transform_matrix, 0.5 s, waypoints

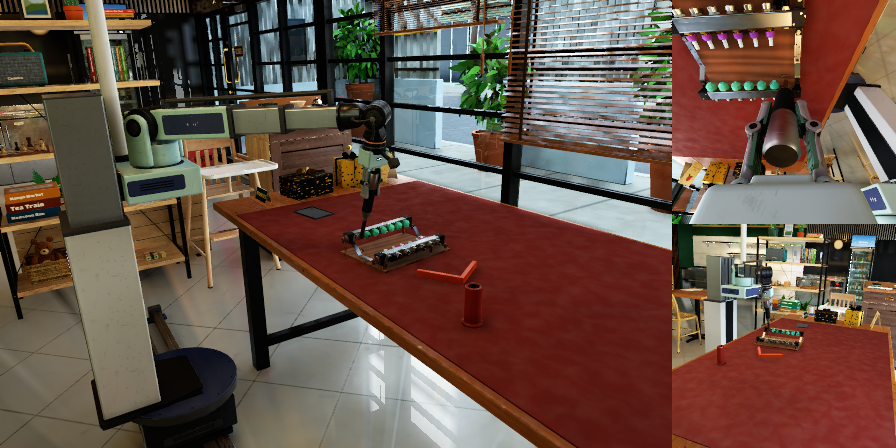R 538 -514 216, 1 19 -98, -99 -10 -3, 29. Base. Camera -263 -1731 593, 46 83 -31, 87 -50 -4
matrix: 0.102 -0.995 0.007 0.538 -0.977 -0.099 0.188 -0.514 -0.186 -0.026 -0.982 0.216; gripper: 0.029
base: 0.000 0.000 0.000

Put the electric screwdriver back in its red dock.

matrix: 0.103 -0.995 0.006 0.535 -0.976 -0.100 0.192 -0.503 -0.191 -0.026 -0.981 0.186; gripper: 0.000
